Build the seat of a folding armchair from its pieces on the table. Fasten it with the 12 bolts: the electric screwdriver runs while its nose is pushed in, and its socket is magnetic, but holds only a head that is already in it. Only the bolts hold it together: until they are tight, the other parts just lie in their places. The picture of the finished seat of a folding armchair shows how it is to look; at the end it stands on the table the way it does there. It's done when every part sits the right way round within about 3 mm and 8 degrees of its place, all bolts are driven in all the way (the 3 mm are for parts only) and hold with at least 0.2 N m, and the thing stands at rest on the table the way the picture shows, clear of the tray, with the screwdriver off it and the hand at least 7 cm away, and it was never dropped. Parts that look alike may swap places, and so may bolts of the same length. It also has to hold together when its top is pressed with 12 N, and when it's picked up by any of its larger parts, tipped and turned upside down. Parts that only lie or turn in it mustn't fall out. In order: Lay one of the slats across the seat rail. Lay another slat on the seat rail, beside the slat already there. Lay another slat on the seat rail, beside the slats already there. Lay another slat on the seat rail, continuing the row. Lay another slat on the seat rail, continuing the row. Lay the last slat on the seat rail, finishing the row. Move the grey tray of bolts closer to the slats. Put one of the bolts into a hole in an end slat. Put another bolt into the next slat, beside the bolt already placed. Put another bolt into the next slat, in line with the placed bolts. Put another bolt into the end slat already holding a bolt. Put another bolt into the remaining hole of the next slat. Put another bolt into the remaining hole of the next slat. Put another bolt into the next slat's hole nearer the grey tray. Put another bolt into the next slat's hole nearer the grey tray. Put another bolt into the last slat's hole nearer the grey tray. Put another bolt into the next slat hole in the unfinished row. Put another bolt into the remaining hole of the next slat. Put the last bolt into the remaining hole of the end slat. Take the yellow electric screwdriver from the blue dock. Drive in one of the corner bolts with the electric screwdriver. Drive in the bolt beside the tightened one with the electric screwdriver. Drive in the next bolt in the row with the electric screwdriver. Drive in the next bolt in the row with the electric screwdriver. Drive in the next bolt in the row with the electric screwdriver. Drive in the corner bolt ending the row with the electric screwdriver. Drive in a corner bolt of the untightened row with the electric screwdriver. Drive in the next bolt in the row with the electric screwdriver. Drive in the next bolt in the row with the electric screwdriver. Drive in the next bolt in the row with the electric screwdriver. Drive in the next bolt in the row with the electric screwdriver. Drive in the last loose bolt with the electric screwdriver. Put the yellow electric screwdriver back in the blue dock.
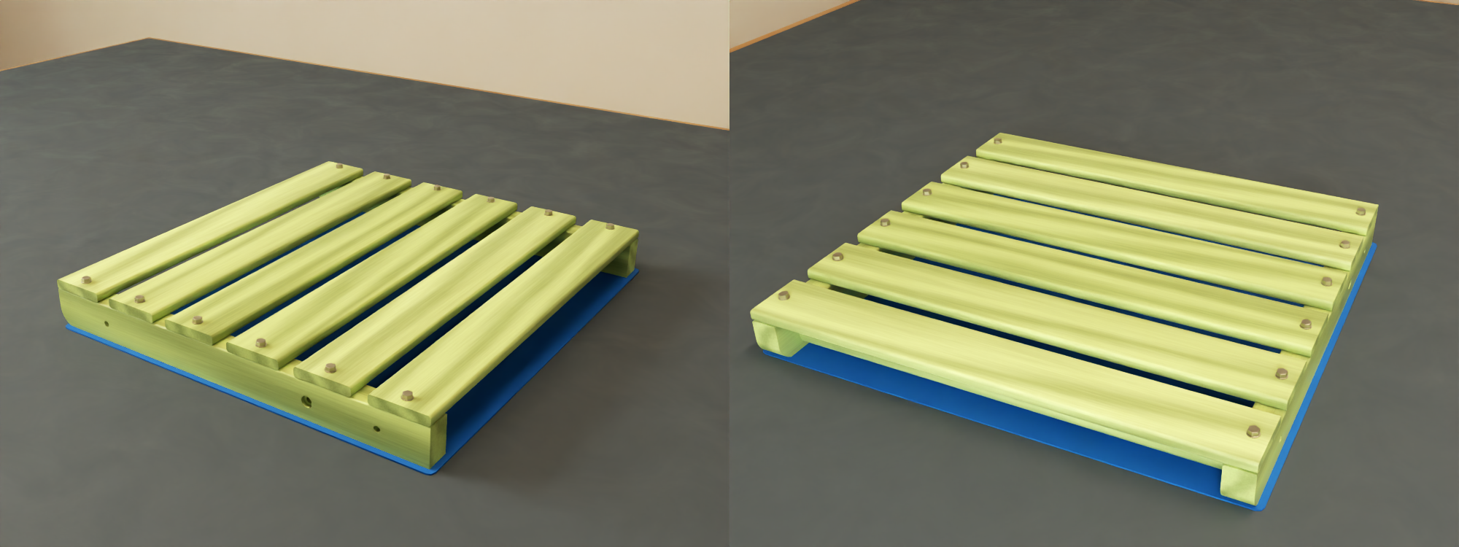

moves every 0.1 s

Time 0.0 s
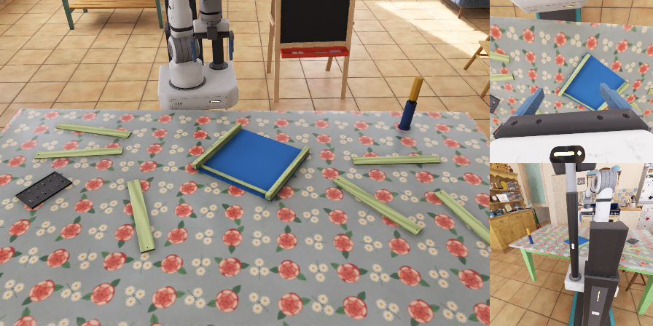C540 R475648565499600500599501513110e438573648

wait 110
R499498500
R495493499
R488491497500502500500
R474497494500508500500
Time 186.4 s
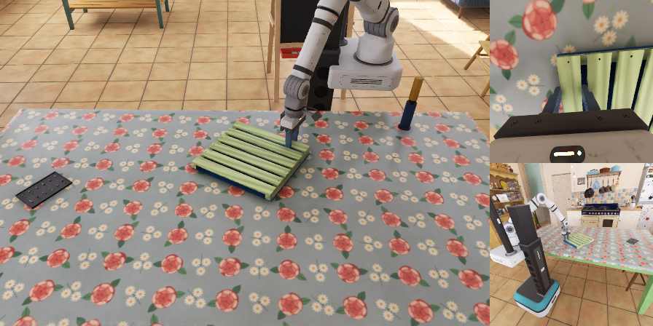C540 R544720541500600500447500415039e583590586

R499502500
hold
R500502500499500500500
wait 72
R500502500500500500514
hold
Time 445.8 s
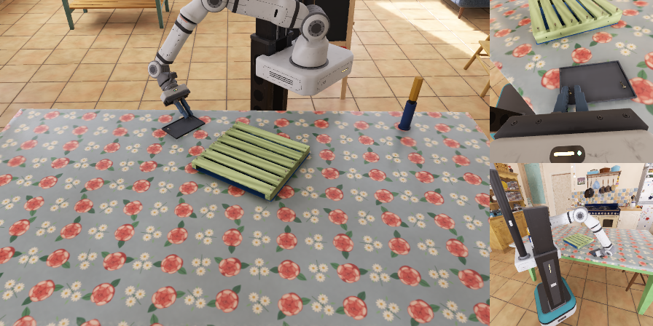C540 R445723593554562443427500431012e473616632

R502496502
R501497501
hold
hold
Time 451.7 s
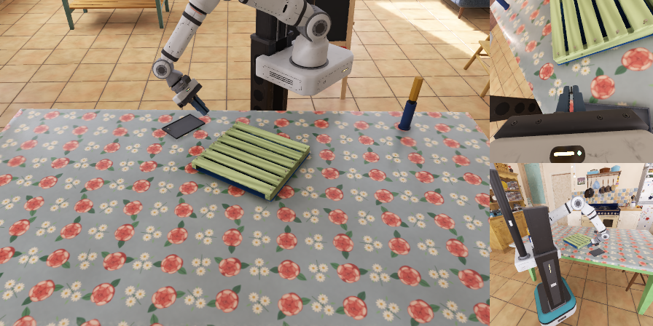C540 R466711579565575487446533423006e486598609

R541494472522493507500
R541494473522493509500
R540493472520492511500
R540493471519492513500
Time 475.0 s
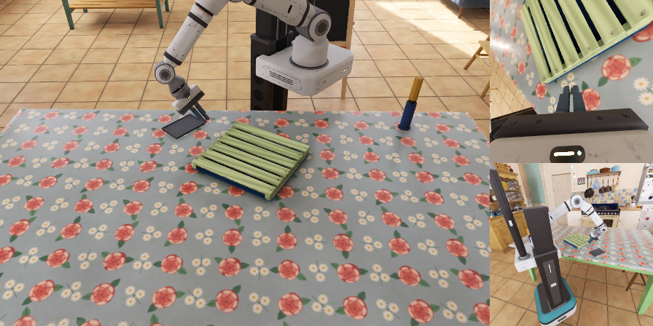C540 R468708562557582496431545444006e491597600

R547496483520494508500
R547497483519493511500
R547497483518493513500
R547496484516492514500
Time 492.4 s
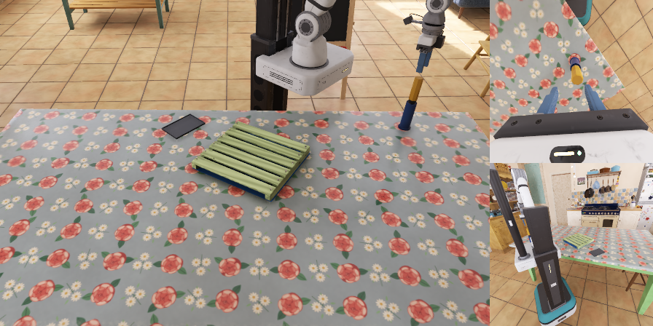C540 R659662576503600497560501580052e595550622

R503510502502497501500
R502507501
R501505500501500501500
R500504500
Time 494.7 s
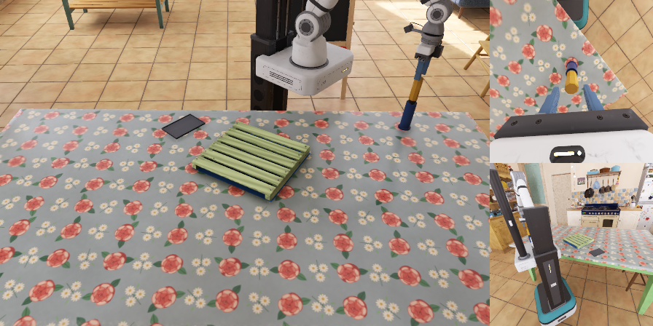C540 R660673579500600500566501575043e602553619

R500539500500511500500
R500538500500506500500
R499530500
R500522500
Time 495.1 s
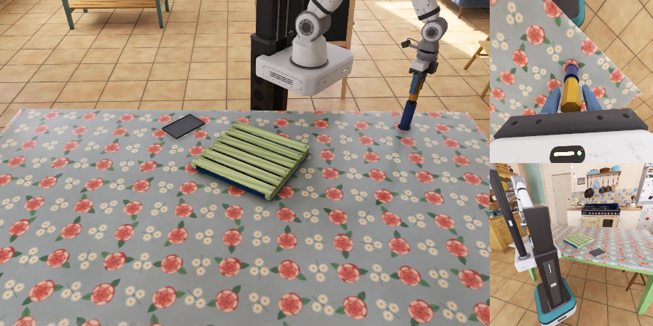C540 R660687579499600500571501570043e610558614

R500512500
R500506500
R500502500
R500502500
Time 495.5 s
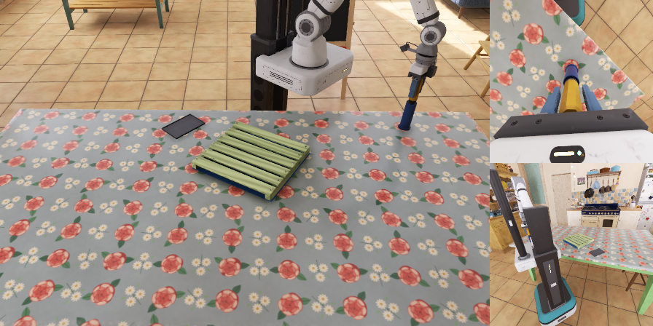C540 R660690579500600500571501570043e612559612

R500502500
R500502500
hold
hold
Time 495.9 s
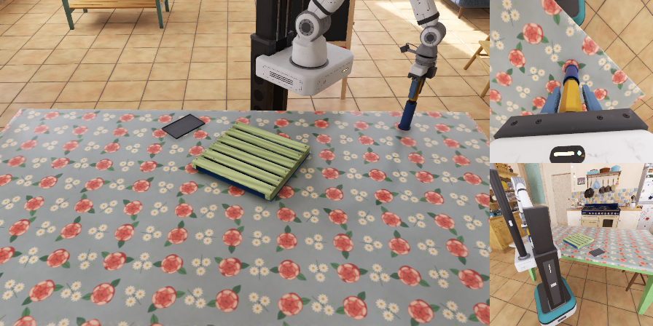C540 R660691579500600500571501570043e612560612

R500500500500500500466
hold
hold
hold
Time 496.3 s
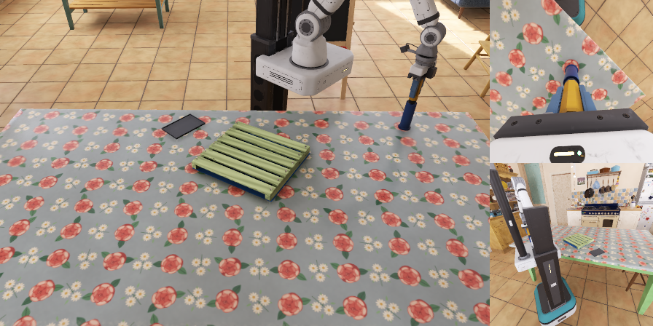C540 R660691579500600500571501570030e612560612

hold
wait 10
R500494500
R500486500
R500473500
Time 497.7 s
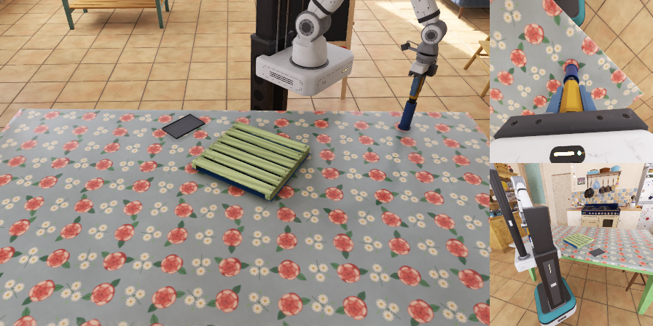C540 R660688579499600500571501570030e611559613

R499460499
R499452499
R500450500
R501453502
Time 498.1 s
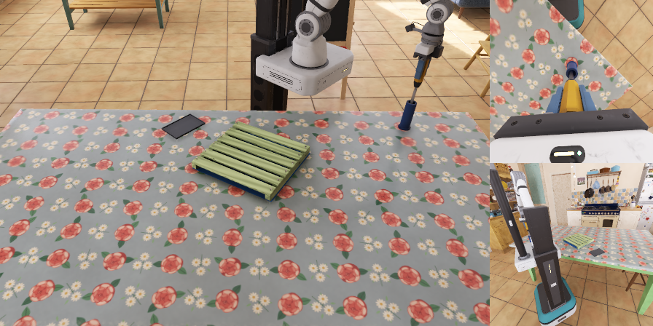C540 R660669579500600499571501570030e601553619

R502456502
R491466498500505500500
R477479492500514500500
R462491487500523500500
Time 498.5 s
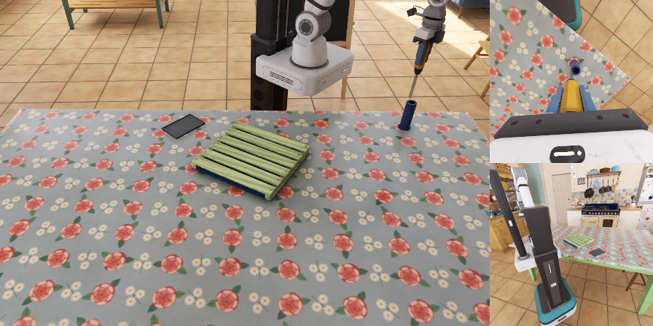C540 R655657577500600500580500561030e593549624

R455498484500529500500
R454502482500531500500
R455503482500532501500
R457503483500532501500
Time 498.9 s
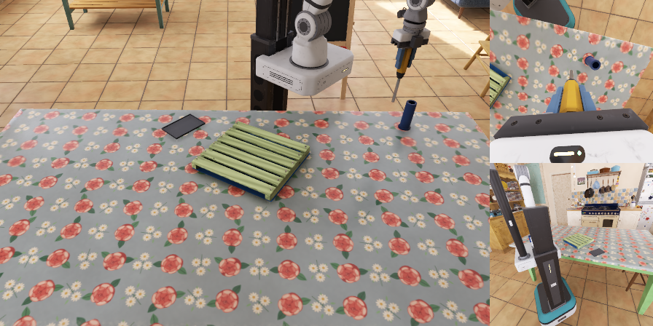C540 R637658570500600500598500521030e585547626

R458503484500533501500
R459504485500533500500
R461505486499533500500
R462506486499532501500
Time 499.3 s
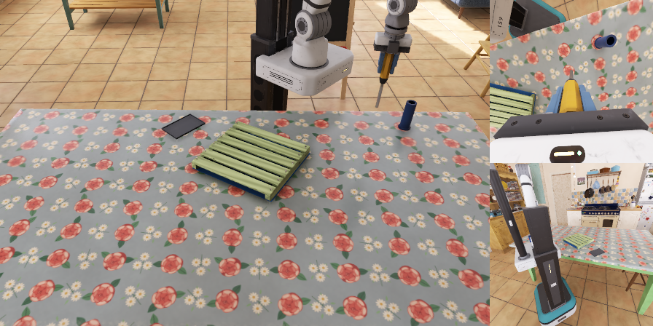C540 R620660564500600500597500475030e579547626

R462505486500532501500
R463505485500532500500
R464504486500533500500
R464504487500533501500
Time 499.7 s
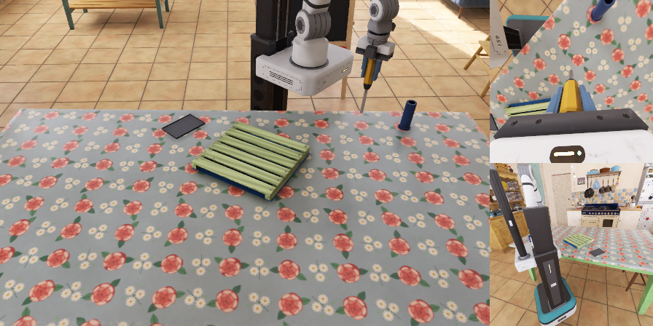C540 R607662559500600500580500440030e576546625

R463504487500532501500
R462505486499532501500
R461505485499532500500
R460505485500533500500
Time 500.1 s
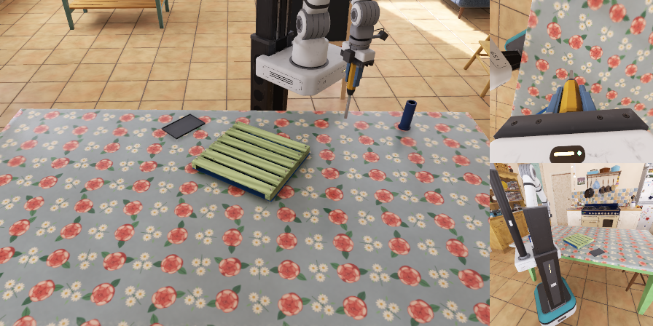C540 R590665552500600500540500408030e574547623

R460505485500533500500
R461506485500532501500
R461507484500532501500
R460509483500532501500
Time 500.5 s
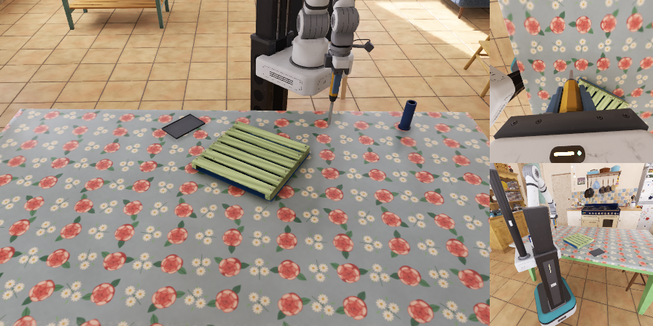C540 R574667546500600500495500400030e571548617

R458510483500532501500
R460510485500529501500
R464510487499525500500
R471509489499519500500
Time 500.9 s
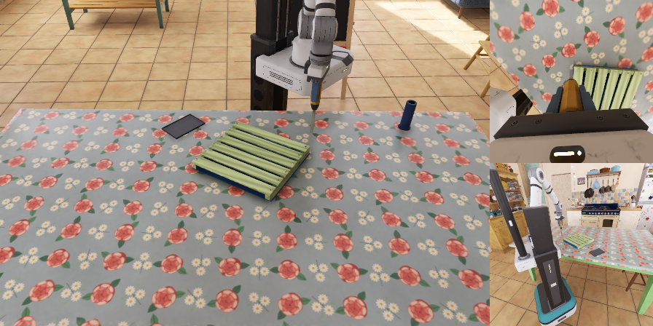C540 R560671540500600500461500408030e566550609

R478508491500514501500
R484506493500509501500
R488506495500505500500
R492505497500503500500
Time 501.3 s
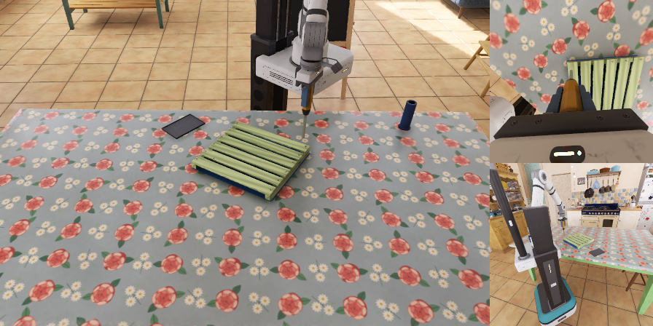C540 R552675537500600500448500415030e563552605

R495504498
R498503498
R499502499
R499501500
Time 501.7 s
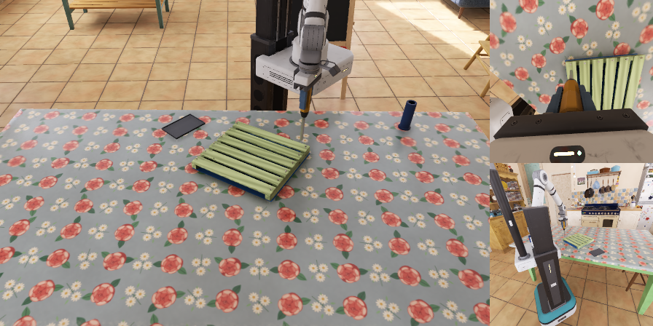C540 R552676537499600500447500415030e563553603

R499501501
hold
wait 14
R502500499
R505501496
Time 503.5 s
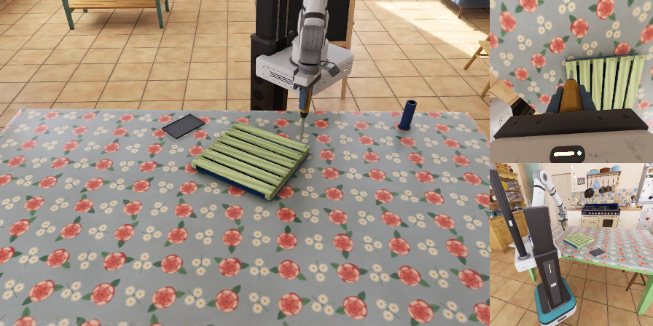C540 R551677537500600500447500415030e562553602

R509502494
R510503493
R509505495
R505507497
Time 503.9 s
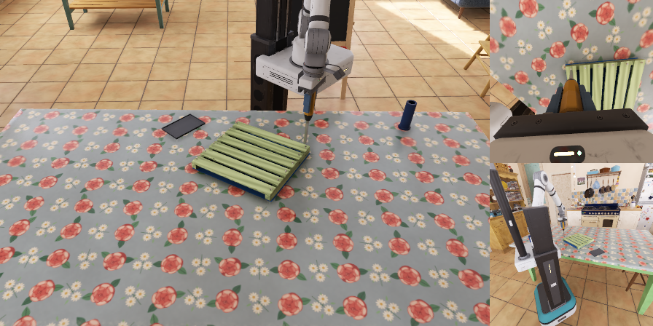C540 R555678534499600500447500415030e564554600

R502505499
R501502500
hold
hold
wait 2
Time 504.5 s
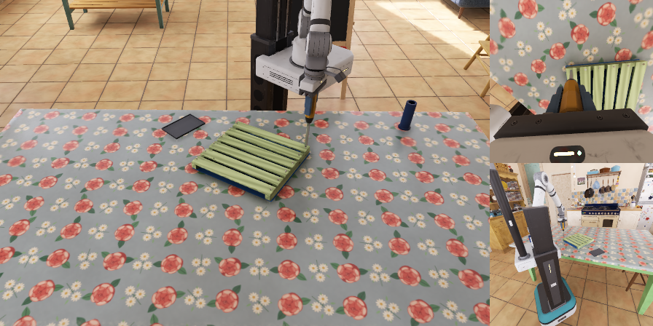C540 R556680534500600500447500415030e564555598

R500500500
R500503500
R500505500
R500506500
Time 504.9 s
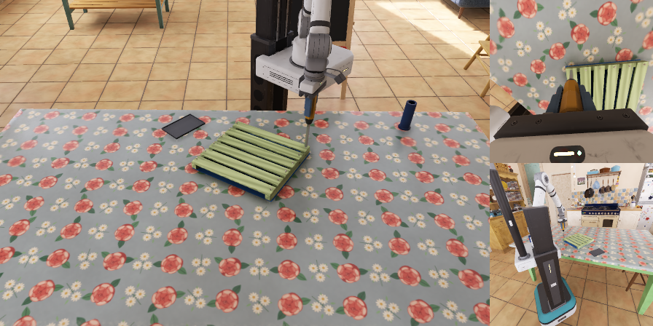C540 R556682534499600500447500415030e564555597

R500505500
R500506500
R500504500
hold
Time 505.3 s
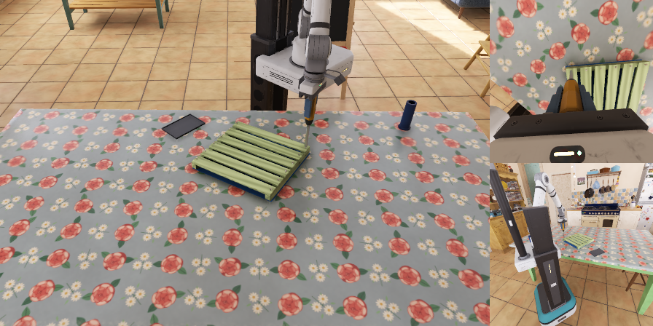C540 R556682534500600501447500415030e564556597

R500503500
R500504500
hold
R500504500
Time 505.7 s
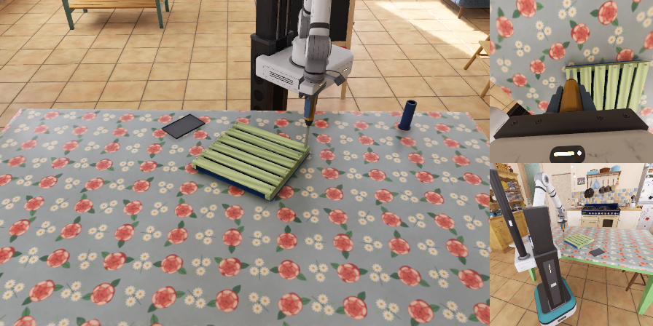C540 R556683534500600500447500415030e563556596

hold
hold
R500504500
hold
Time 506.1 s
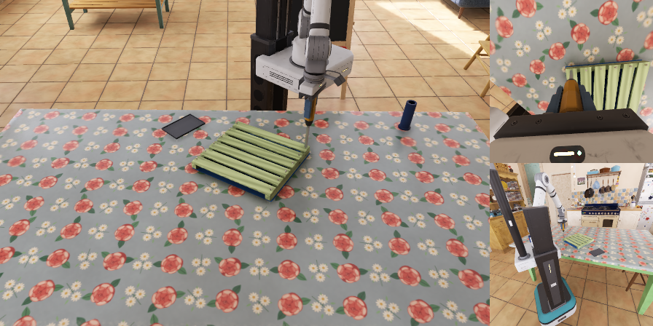C540 R556683534500600500447500415030e563556596

hold
R500504500
hold
R500504500
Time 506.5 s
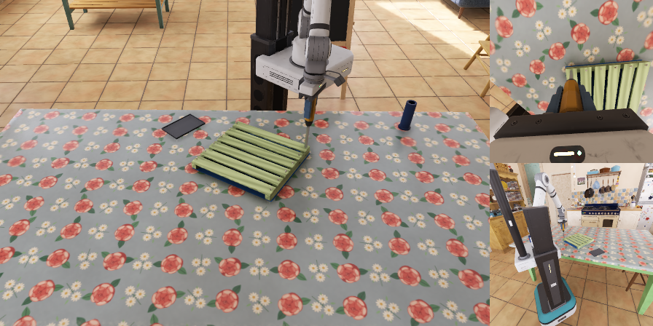C540 R556683534500600500447500415030e563556596

R500504500
hold
R500504500
R500505500
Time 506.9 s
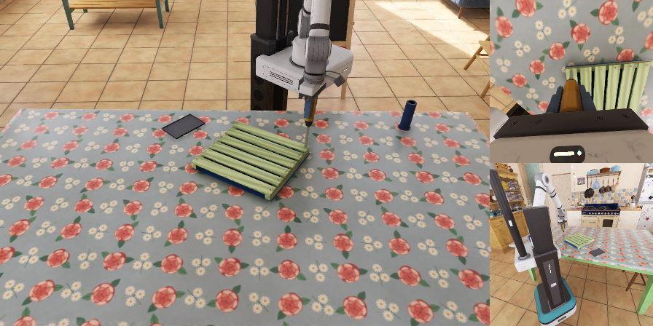C540 R556684534500600500447500415030e563556596

hold
hold
hold
hold
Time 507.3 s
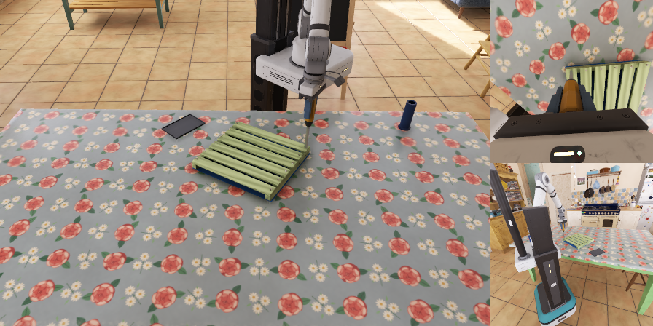C540 R556684534500600500447500415030e563556596

hold
hold
hold
R500505500
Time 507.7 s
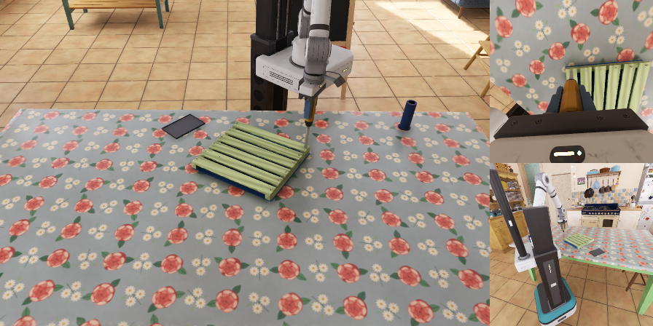C540 R556684534500600500447500415030e563556596

hold
hold
hold
hold
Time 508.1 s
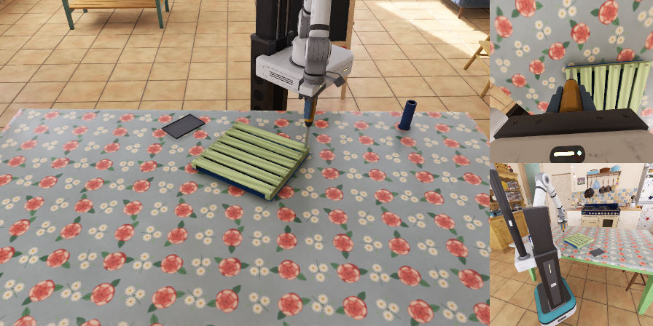C540 R556684534500600500447500415030e563556595

hold
hold
R500505500
hold
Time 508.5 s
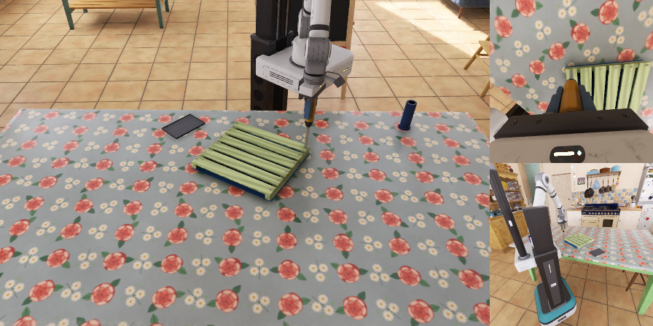C540 R556684534500600500447500415030e563556595

hold
hold
hold
hold
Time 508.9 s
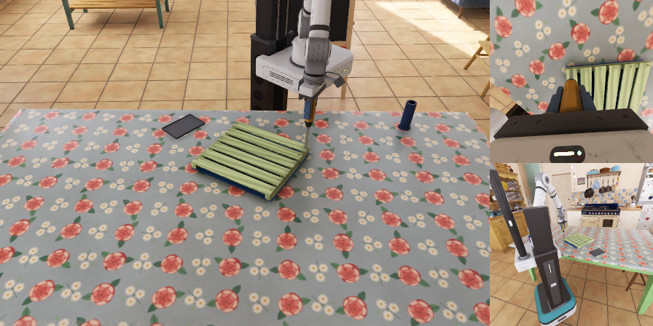C540 R556684534500600500447500415030e563556595

R500505500
hold
hold
hold
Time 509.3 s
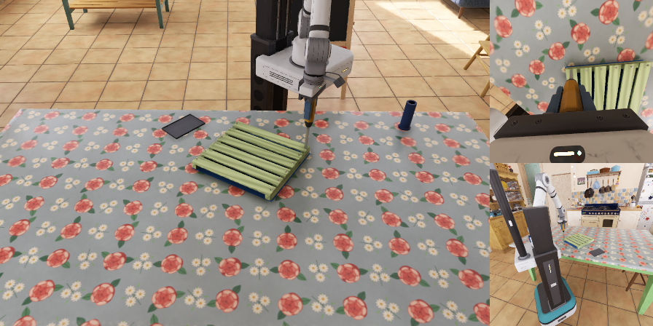C540 R556685534500600500447500415030e563556595

hold
hold
hold
hold
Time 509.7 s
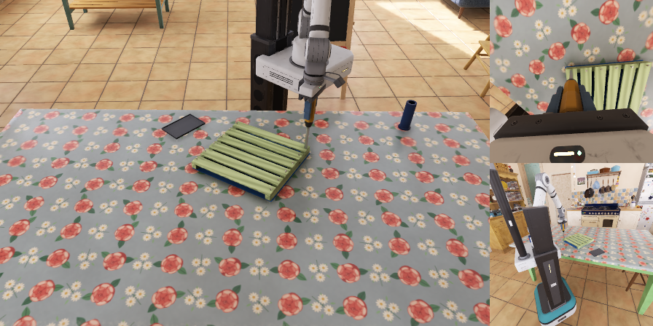C540 R556685534500600500447500415029e563556595

hold
hold
R500499500
R500493500
R496487495
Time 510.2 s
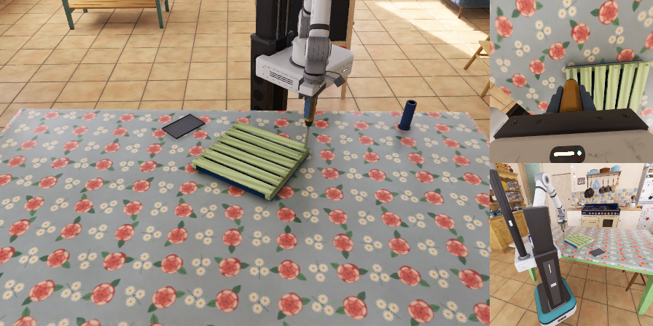C540 R556683534500600500447500415029e563556596

R492482488
R487484480
R484493476
R486501479
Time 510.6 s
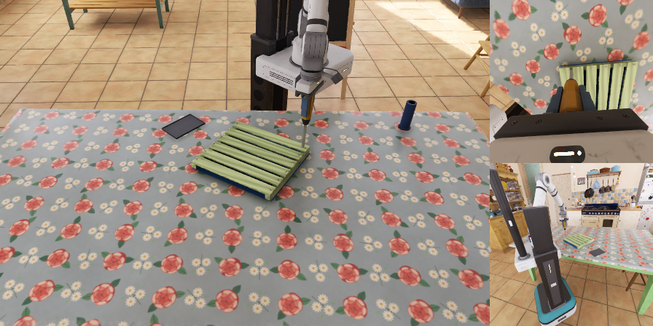C540 R551678527500600500447500415029e562557595

R491505486
R496503493
hold
R499499499
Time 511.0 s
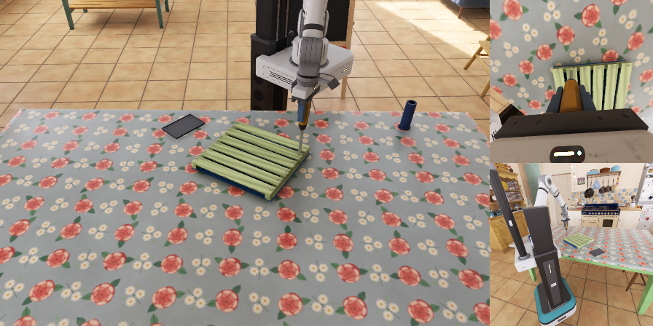C540 R549680523500600500447500415029e560559591

hold
hold
hold
hold
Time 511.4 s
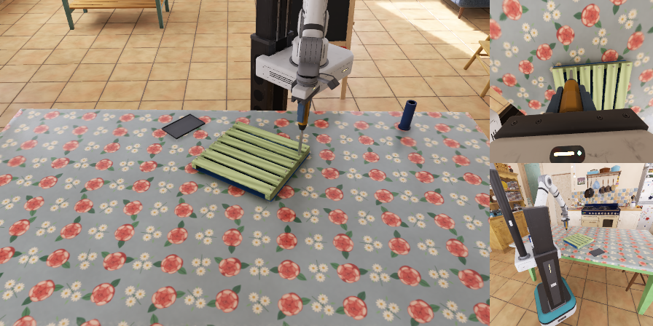C540 R549680523499600500447500415029e560559591

hold
hold
hold
hold
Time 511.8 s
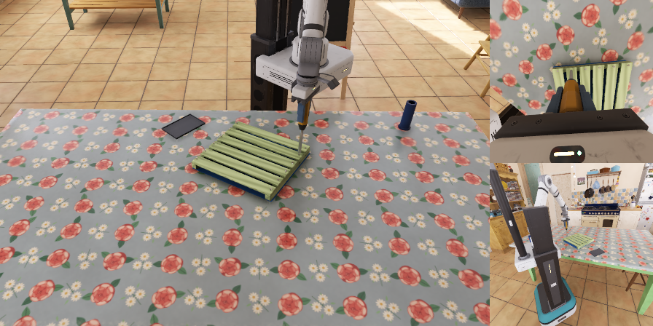C540 R549680523499600500447500415029e560559591

hold
hold
R500501500
R501504500
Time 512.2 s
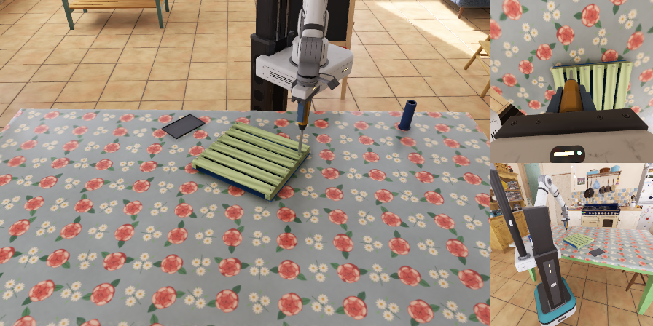C540 R549680523499600500447500415029e560559591

R501506500
R501506500
R500505500
R500506500
